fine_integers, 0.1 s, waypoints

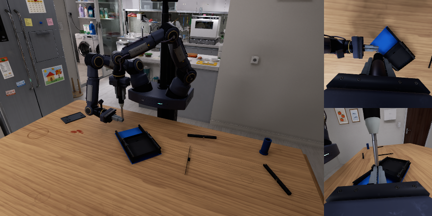R 448 -91 115, 0 100 -10, 100 0 0, 3. L 448 -82 272, -1 0 -100, 1 100 0, 32. Base. Camera 1301 503 723, -83 -32 -46, -37 93 3
44812,-9061,11498,-12798,-12799,-11650,251,44811,-8152,27182,-138,-31360,75,3183,0,0,0

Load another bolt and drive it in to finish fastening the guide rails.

44767,-9014,11505,-12788,-12845,-11676,530,44849,-8003,26662,-97,-31374,104,12,65,-73,0
